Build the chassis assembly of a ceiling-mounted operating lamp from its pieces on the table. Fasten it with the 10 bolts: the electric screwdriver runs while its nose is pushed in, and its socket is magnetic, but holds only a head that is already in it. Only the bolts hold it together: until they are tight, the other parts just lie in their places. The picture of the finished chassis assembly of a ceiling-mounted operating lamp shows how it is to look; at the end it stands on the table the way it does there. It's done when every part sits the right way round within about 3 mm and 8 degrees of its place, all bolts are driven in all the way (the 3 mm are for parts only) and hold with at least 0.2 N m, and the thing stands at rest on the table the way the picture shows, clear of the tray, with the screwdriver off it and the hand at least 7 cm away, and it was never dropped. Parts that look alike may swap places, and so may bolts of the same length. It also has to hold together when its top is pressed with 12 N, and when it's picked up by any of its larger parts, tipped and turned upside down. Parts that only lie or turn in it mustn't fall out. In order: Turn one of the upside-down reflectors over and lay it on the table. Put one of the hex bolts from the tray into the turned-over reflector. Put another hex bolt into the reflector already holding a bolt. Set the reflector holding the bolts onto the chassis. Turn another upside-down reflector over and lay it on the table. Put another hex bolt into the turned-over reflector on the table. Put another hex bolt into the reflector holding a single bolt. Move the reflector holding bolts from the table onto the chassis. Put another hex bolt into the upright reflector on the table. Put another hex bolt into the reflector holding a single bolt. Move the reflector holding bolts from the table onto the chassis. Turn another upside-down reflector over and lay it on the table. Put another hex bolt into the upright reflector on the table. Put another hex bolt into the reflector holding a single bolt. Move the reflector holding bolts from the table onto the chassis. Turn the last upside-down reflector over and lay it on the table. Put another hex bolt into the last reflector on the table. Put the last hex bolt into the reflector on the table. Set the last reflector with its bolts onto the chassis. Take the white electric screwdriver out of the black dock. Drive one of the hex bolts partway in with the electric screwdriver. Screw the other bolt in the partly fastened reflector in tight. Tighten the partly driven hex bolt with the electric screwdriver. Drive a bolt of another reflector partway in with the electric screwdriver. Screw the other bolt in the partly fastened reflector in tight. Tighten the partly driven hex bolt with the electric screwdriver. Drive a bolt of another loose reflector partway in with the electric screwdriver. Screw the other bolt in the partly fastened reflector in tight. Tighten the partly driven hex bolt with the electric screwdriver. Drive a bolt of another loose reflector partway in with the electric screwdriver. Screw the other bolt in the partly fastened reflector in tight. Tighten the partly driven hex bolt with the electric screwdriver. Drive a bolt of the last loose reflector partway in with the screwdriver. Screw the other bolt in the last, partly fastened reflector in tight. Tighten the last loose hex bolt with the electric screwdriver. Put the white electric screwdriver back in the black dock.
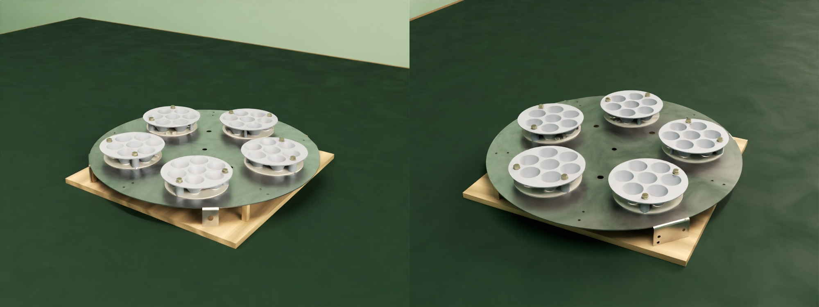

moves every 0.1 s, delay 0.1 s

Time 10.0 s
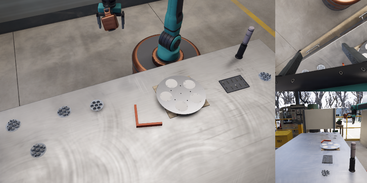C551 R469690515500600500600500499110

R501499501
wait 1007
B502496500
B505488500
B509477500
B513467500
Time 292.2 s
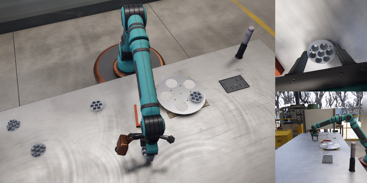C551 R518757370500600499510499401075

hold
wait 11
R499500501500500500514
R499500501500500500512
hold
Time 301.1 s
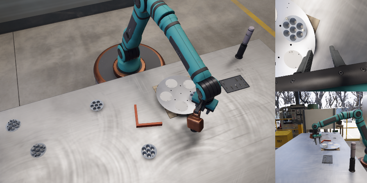C551 R590745424513597522586500449046

R550499540505481497500
R550499540506481497495
R550498540506481498500
R550497540506481498496
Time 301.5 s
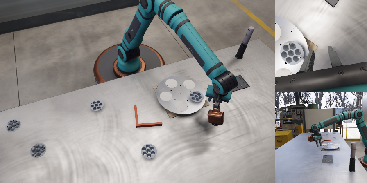C551 R608745438510595531596500471037

R549497540506481499500
R549498540506481499496
R549498539506481499500
R549498540506481499495
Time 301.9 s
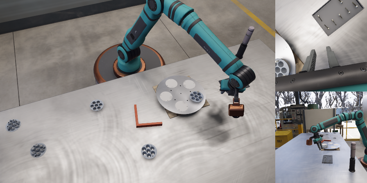C551 R626745453502592538600500495029

R549498540506481500500
R549498540506481500500
R544503536505483500500
R536510530505486500500
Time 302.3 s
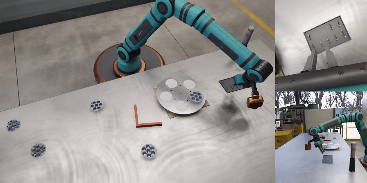C551 R641745465493590543599500516024

R524517520503490500500
R512521510502495500503
R504518504
R500511501500500500495
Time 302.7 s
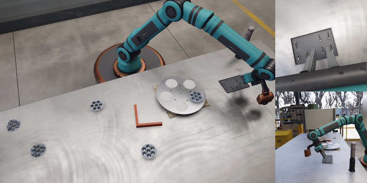C551 R652752473486588546595500530027

hold
R499501501
R499500501
hold
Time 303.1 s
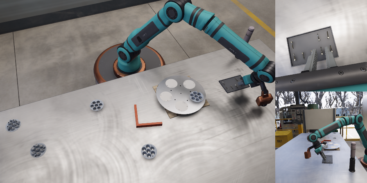C551 R652754473486588546595500530022

hold
hold
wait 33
R499499501500500500490
R500501500
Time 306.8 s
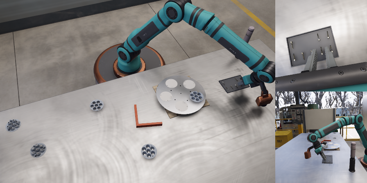C551 R652754473486588546595500530021

R500503500
R500504500
R499504501
R499504501
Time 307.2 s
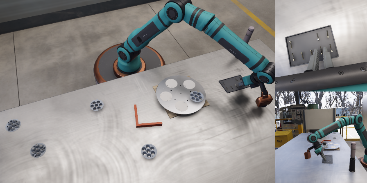C551 R652756473486588546595500530012

R499503501
hold
hold
R499499501500501500488
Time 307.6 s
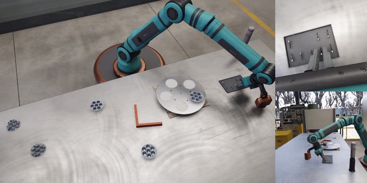C551 R652757473486588546595500530012

hold
hold
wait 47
R499497501
R499491501
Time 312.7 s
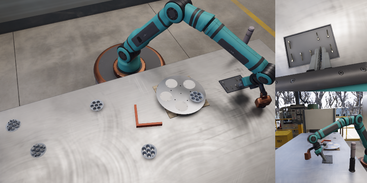C551 R652757473486588546596500529006

R497483499499499500500
R490475493497498499500
R480474485494496498500
R466481474491494497500
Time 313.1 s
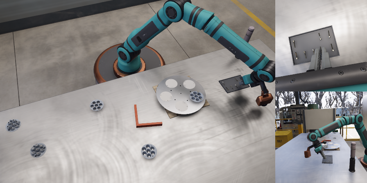C551 R649750471486589543595500531006

R456490466488492496500
R450497460486491495500
R449498459485491494500
R448498459485490493500
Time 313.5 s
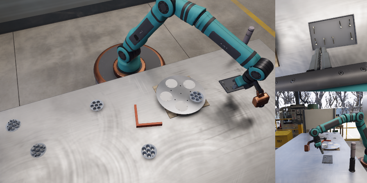C551 R633748457488595528591499541006

R448498459485490493500
R448497458485490492500
R449497458485491492500
R450498458485491492500
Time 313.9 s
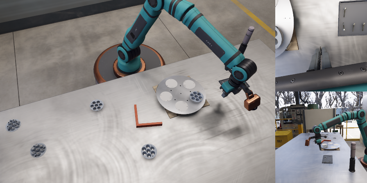C551 R615748442496599510586499551006

R450498458486490492500
R450497458486490491500
R450497458487490490500
R450496459487491490500
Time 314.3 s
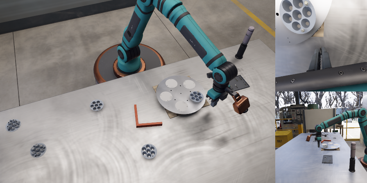C551 R598747427506600493579499562006

R450497459487491490500
R451497460487491490500
R451497460488491489500
R451496461489491489500
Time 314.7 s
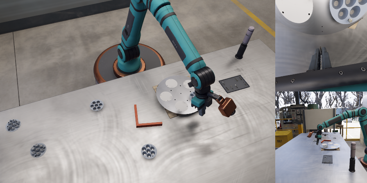C551 R581747412520596480571499570006

R450494461489490488500
R450495461489490488500
R451496461489491488500
R452496461490491488500
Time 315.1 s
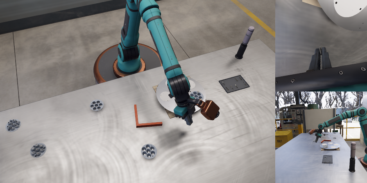C551 R563745397537588472562499579006

R452495462490491488500
R451495462491491487500
R451495462491491487500
R451496462492490486500
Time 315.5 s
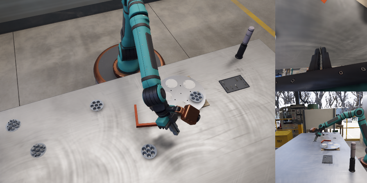C551 R546744383553578468552499585006

R452495462492490486500
R451495463492490486500
R453496465493491487500
R460502470494492488500
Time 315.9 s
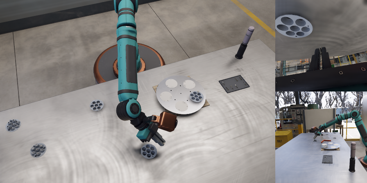C551 R531743371568566468543500590006

R470510477496494491500
R483518487
R493520495499499498500
R500515500
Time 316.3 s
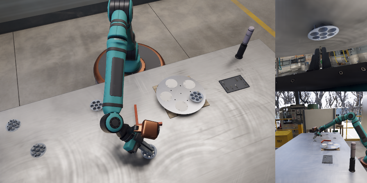C551 R521748363576558470537500593006

R501508501
R500503501
R500501501
hold
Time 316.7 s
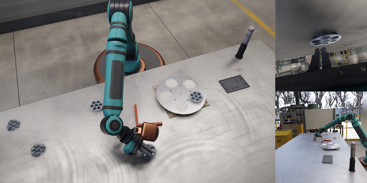C551 R521751363576558470537500593006

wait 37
R501499501
R501500501
R501501501
R500502501
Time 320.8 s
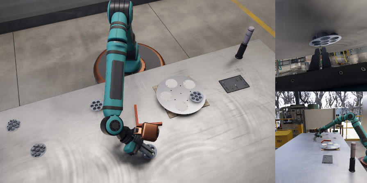C551 R521751363576558470537500593006

R500502501
hold
hold
hold
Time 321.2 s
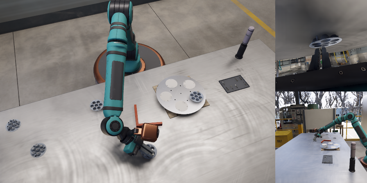C551 R521752363576558470537500593006

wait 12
R500499501500500500514
R500499501500500500508
hold
hold
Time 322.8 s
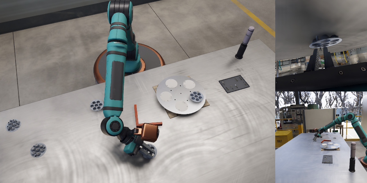C551 R521752363576558470537500593014

hold
hold
hold
hold
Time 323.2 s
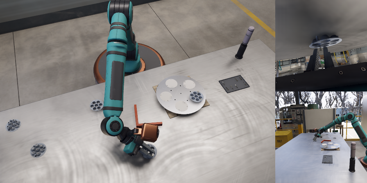C551 R521753363576558470537500593014

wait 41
R500495501
R500488501
R503480504500501501500
R509474508501502502500
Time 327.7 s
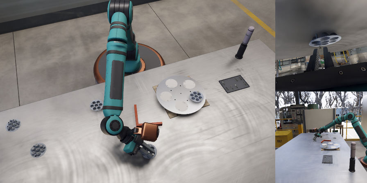C551 R521750364576558470537500593014

R520478518502504506500
R532487528504505509504
R540496536505507512500
R543500539506508513497
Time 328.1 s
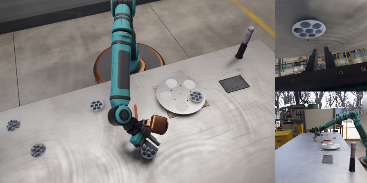C551 R529744370570564469541499591018

R544500540507508514500
R543500540507508513500
R544500540507508513500
R544500541508508512500
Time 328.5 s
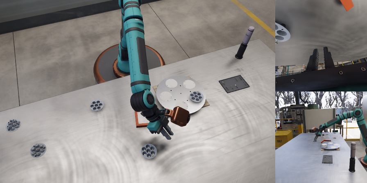C551 R546745386553579468552500586015

R544500541508507512500
R543500542508507512505
R543499542508508512500
R543499543509508512500
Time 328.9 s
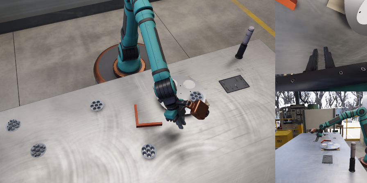C551 R562746401538588472559500580020

R543498542510508511500
R543498542510508511500
R543498543510508511500
R544499544510508511500
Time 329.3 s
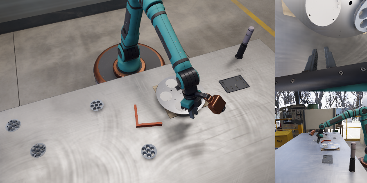C551 R578746416522595480567500574020

R544498544510507510503
R544498543511507510500
R543498543511508510496
R544499543512508510496
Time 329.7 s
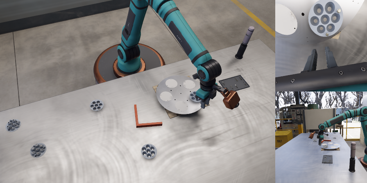C551 R594746431508599491574500567020

R544499543512508509500
R545498544512508508500
R545497544512508508500
R545497544512507508500
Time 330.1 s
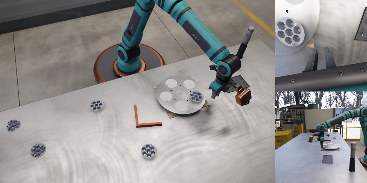C551 R610746447496600505581500559019

R545498543513507508500
R545498543513508508505
R545497543514508507500
R546497543514508507497
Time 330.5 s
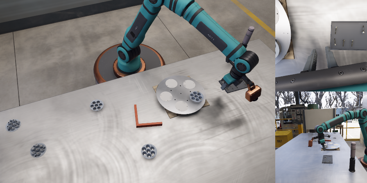C551 R626745462487597521586500551024

R546497544514508506500
R546497543514508506500
R541501540513507505500
R535509533511506504500
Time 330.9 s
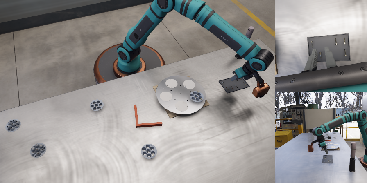C551 R642745477482591537590500543021

R523517522508504503500
R512522512
R504519504
R500512502
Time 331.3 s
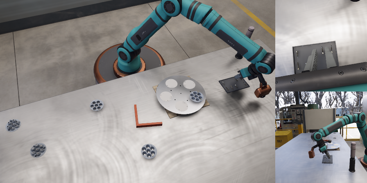C551 R649752483481588544592500540021

R499505501
R499501501
hold
hold
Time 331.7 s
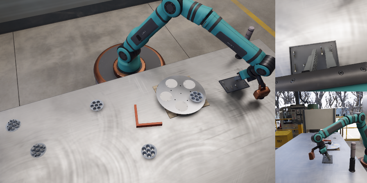C551 R649754483481588544592500540021

hold
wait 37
R499499501500500500491
R499501501500501500500
R499503501500502500500
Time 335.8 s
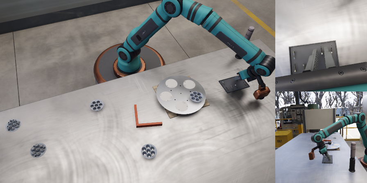C551 R649754483481588544592500539012

R499505500
R499505500
R500504501
R500503501
